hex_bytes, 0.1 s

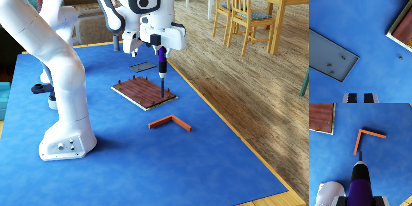R 23 425 1159, -1 100 0, 77 0 -64, 31. L -126 637 1735, 0 100 0, -37 0 -93, 9. Camera 758, -1 49 87, 100 2 0

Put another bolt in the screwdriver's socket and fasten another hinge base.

800800800800800800FEC80582E8168018008E5E1B
